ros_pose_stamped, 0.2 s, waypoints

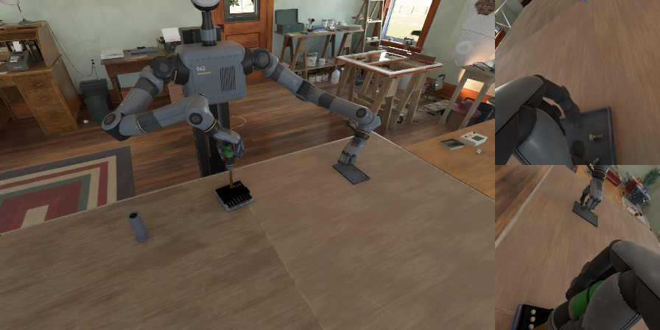R 439 -56 185, 0 0 -100, 23 97 0, 26, tips 13 16 124, 24 57 125, 6 61 124, -14 43 56. L 505 484 25, 0 -1 -100, -43 90 -1, 4, tips 17 -31 107, 25 -61 109, 6 -44 75, -13 -40 66. Base. Camera 1181 -288 722, -74 30 -60, 38 92 -2
right_pose: {position: {x: 0.4391, y: -0.0565, z: 0.1853}, orientation: {x: 0.118, y: 0.993, z: 0.000, w: 0.002}}
right_gripper: {position: 0.0260}
right_thumb: {thumb_x: 0.0131, thumb_y: 0.0163, thumb_z: 0.1237}
right_index: {index_x: 0.0244, index_y: 0.0569, index_z: 0.1249}
right_middle: {middle_x: 0.0056, middle_y: 0.0607, middle_z: 0.1241}
right_ring: {ring_x: -0.0136, ring_y: 0.0429, ring_z: 0.0563}
left_pose: {position: {x: 0.5052, y: 0.4843, z: 0.0250}, orientation: {x: -0.219, y: 0.976, z: -0.004, w: 0.001}}
left_gripper: {position: 0.0044}
left_thumb: {thumb_x: 0.0173, thumb_y: -0.0314, thumb_z: 0.1074}
left_index: {index_x: 0.0252, index_y: -0.0607, index_z: 0.1086}
left_middle: {middle_x: 0.0056, middle_y: -0.0439, middle_z: 0.0749}
left_ring: {ring_x: -0.0131, ring_y: -0.0398, ring_z: 0.0665}
base: {forward: 0.0000, left: 0.0000, turn_left: 0.000}

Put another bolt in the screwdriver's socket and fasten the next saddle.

right_pose: {position: {x: 0.4401, y: -0.0572, z: 0.1815}, orientation: {x: 0.122, y: 0.993, z: 0.000, w: 0.002}}
right_gripper: {position: 0.0111}
right_thumb: {thumb_x: 0.0215, thumb_y: 0.0477, thumb_z: 0.1161}
right_index: {index_x: 0.0245, index_y: 0.0462, index_z: 0.1210}
right_middle: {middle_x: 0.0056, middle_y: 0.0435, middle_z: 0.1152}
right_ring: {ring_x: -0.0134, ring_y: 0.0427, ring_z: 0.0562}
left_pose: {position: {x: 0.5057, y: 0.4843, z: 0.0246}, orientation: {x: -0.219, y: 0.976, z: -0.003, w: 0.000}}
left_gripper: {position: 0.0043}
left_thumb: {thumb_x: 0.0172, thumb_y: -0.0318, thumb_z: 0.1078}
left_middle: {middle_x: 0.0056, middle_y: -0.0439, middle_z: 0.0750}
left_ring: {ring_x: -0.0132, ring_y: -0.0403, ring_z: 0.0660}
base: {forward: 0.0001, left: -0.0001, turn_left: 0.000}
